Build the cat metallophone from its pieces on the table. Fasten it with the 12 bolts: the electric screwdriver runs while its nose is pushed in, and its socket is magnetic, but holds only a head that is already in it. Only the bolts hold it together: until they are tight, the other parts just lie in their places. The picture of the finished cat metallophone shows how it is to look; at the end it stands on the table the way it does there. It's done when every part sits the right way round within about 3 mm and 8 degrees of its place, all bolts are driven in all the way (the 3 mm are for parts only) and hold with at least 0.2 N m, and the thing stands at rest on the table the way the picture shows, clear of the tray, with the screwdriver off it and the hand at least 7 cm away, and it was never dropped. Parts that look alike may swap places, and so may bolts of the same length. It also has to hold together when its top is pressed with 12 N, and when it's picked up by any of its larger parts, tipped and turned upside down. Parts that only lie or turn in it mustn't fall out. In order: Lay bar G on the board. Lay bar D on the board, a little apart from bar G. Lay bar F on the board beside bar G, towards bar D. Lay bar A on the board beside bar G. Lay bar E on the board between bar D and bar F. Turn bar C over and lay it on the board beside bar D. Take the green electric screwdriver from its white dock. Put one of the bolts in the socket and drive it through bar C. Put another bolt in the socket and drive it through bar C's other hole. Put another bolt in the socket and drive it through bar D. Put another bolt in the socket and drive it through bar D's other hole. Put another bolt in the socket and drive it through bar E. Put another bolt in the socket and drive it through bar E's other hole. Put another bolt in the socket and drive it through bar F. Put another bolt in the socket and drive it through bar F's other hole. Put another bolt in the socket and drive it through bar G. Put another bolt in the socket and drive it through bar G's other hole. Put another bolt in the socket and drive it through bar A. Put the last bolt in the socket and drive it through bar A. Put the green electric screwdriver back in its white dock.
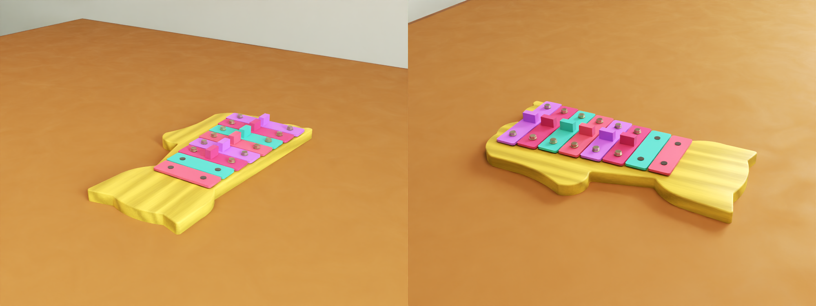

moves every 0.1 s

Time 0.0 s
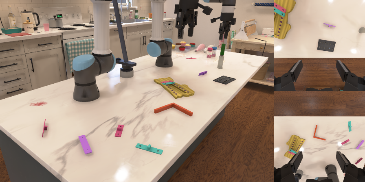C523 R553536480500600499438500422085 L639557596500600500562500579085

hold
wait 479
R498501499499501500500 L500501501501498499500
R493504498498503500500 L500503502502495498500
R486507497497506501496 L500506502503491497496
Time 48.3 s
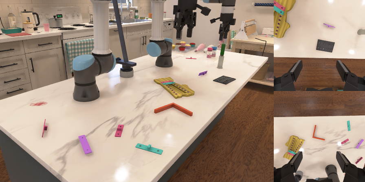C523 R550537479500600497435498424085 L639558597502600502557497582085

R477512495495510501500 L500508503503487496500
R470515493494513501494 L500509504504485495494
R465517492493515501500 L500510504505484495500
R463518491492516502496 L500511504505484495497
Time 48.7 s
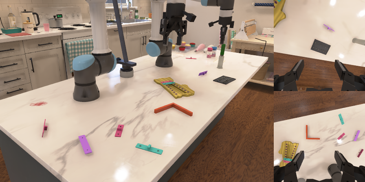C523 R537544476497599489421491439074 L639562599507599510536488592076

R464519491491516502500 L500510505505484494500
R465519491491515502496 L500510505506484494497
R463520491491516502500 L500510505506484495500
R463519492492516502497 L500510505505485495497
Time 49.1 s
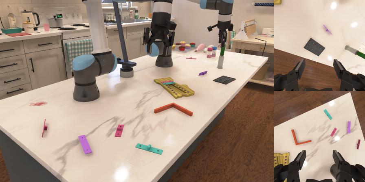C523 R521553472490597478409482462067 L639566601511597520511479597070

R463518491492516502500 L500510505505484494500
R464518490491516502496 L500510505505484494497
R464518490491516502500 L499510505505484495500
R465518490492515502496 L499510505506484495497
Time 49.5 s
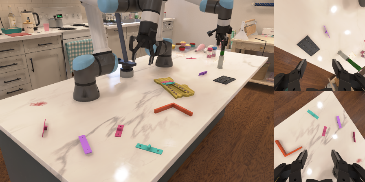C523 R505561468482594470403477487060 L639571603513594531485471595065

R465518489492516502500 L500510505506484495500
R464518490491516502496 L500510505505484495497
R463519491491516502500 L499511505505484495500
R463519492492516502497 L498510505505484494497
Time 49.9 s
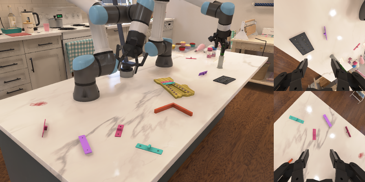C523 R489569463472589464404475514053 L639576605511590541460466585059

R463517493492516502500 L499509505506484495500
R464516493492516502496 L500509504505484495497
R464518492492516502500 L500510504505484495500
R464519492491516502496 L499510504505484495497
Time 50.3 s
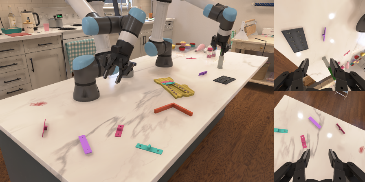C523 R475576460463585463410476536050 L638579607508587549440464572057

R464517492491516502500 L499510504505484495500
R464517492492516503496 L500510505506483495497
R464518492492516503500 L500510505506483495500
R464519492492515502496 L499510505505484495497
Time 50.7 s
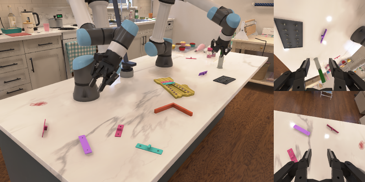C523 R457585456450579463424481562039 L638584610500581558420465548049

R463519491492515502500 L499510505505485495500
R462519491492516502496 L499510504505484495497
R464518491492516502500 L499510504505484495500
R464519491492516502496 L499510504505484495497
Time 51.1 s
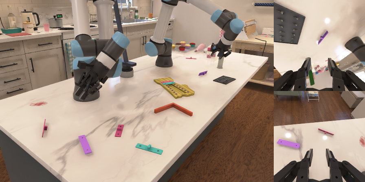C523 R441593452441574468441488580031 L638589612491577563408469525043

R462520491492516503500 L499511504506483495500
R462521491492516503497 L500510504505483495497
R462523491492515502500 L500510504505484495500
R463528491492514502500 L499510504505484495497
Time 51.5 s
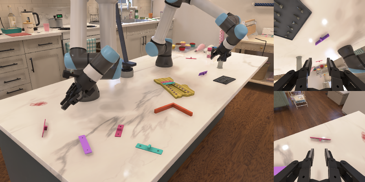C523 R424603448432569474462497592030 L637593613481573566403476498038

R468534492494510502500 L499511504505484495500
R473538493497506502500 L499511504505484495497
R481534494 L498511504505484495500
R487527495499500501503 L498511504505484495497
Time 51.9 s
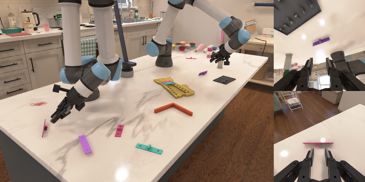C523 R414618446430567478470500595030 L637598615470570565405485473033

R490518496 L499512505505484495500
R492510498500499501495 L498514506505484495497
L497516506505484495500
L497521508504485496497
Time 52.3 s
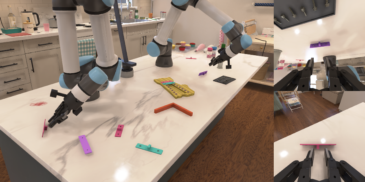C523 R411621445429567477469500595028 L636605618460567562414495450027

R500500499 L495529511504486496500
L493533512503490497500
L492532513501496498500
L492526512500499499500
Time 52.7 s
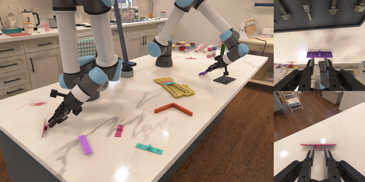C523 R411621445429567477469500595028 L632619623455566559420500439028

L493516509
L496508506
hold
hold
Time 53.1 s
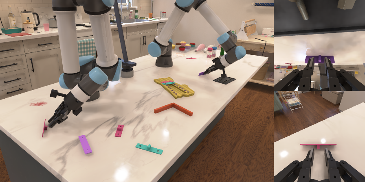C523 R411621445429567477469500595028 L631622625455567559420500439028

L500500500
hold
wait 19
R500501500 L499500500
R498502498 L498502502
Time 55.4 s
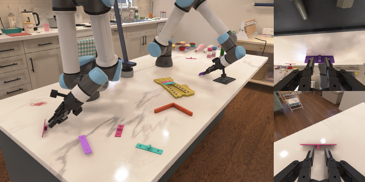C523 R411622445429567477469500595028 L631622625455567559420500440028

R496504497 L498504504
R495505497 L497505504
R496505497 L497504504
R497504498 L497503503
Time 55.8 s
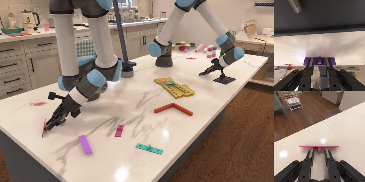C523 R409624443429567477469500595028 L629624627455567559420500440028

R497503499 L498502502
L499501501
hold
hold
R500500500500500500471 L500500500500500500472
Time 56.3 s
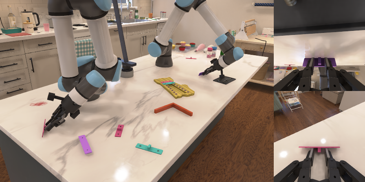C523 R409624443429567477469500595028 L629624628455567559420500440028

hold
hold
hold
hold
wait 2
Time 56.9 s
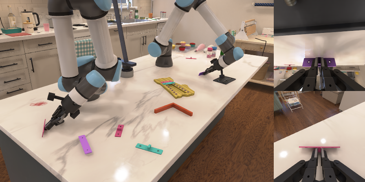C523 R409624443429567477469500595007 L629624628455567559420500440007

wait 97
L501497499
L501491498
L502482496
L503470493500501501500
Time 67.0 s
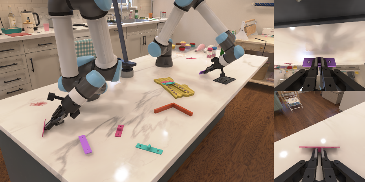C523 R409624443429567477469500595007 L629620627455567559420500440007

L501465489498503503500
L496470486496507507500
L491479485495511511500
L488489486494512512500
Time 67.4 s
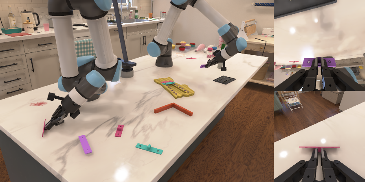C523 R409624443429567477469500595007 L628608621456566560415489449007

L487496487493512512500
L487498488494512512500
L487498488494512511500
L486499487493512512500
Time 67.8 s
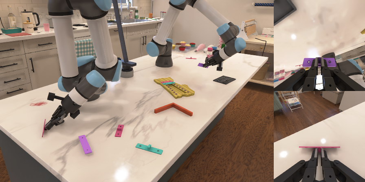C523 R409624443429567477469500595007 L622606615456565562410470467007

L486500488493512512500
L486501488493512511500
L487500488493512511500
L487500488493512512500
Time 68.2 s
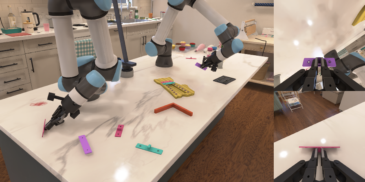C523 R409624443429567477469500595007 L616606610456564563413452489007

L486500488493511512500
L486500488494511512500
L487500488494512512500
L487499487493512512500
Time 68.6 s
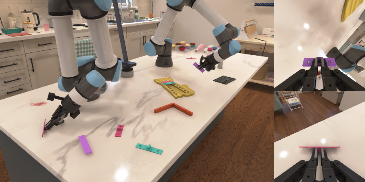C523 R409624443429567477469500595007 L610606605457562565423437510007

L487499488493511511500
L486499489494511511500
L486499489494512512500
L486499488494512512500
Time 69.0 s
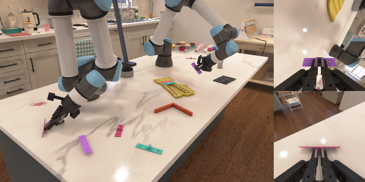C523 R409624443429567477469500595007 L604606599458562567439426529007

L487499487494511512500
L486499488494511513500
L486499488494512513500
L486500488494511512500
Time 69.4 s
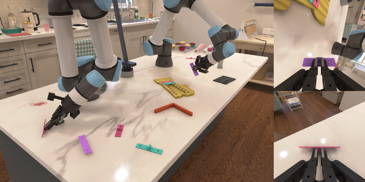C523 R409624443429567477469500595007 L598605594459560568461420546007

L487500488494511512500
L488500488494511513500
L487500488495511513500
L486500488495511512500
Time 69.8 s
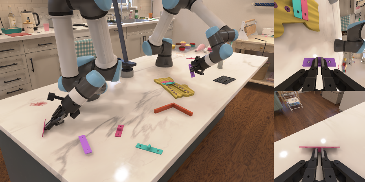C523 R409624443429567477469500595007 L592605588459558570485420558007

L485499489494511513500
L486500489494511513500
L486500488494511513500
L487500488495511513500
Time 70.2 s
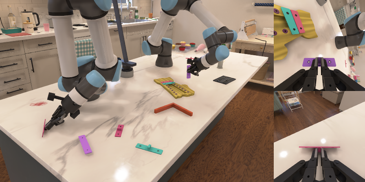C523 R409624443429567477469500595007 L587605584460558572508424565007

L486499488495511513500
L486500488495511513500
L486501487495511513500
L486501488495511514500
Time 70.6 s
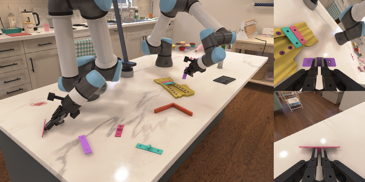C523 R409624443429567477469500595007 L581605578462556574533434567007

L485500487495511514500
L486499487495511513500
L486499488495510513500
L486499487495510514500
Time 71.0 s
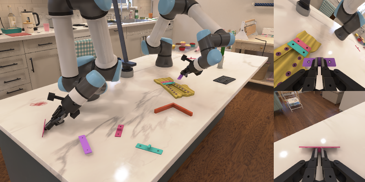C523 R409624443429567477469500595007 L575605573464554576557449564007

L486499487496511514500
L486500488496511514500
L487500488495510513500
L487501488495510513500
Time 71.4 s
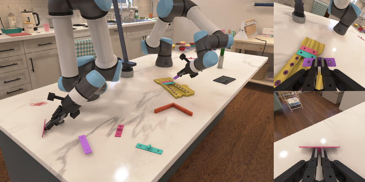C523 R409624443429567477469500595007 L568605566465552578578470555007

L487501488496510514500
L486502488496510514500
L487507488496510513500
L489516490496509512500
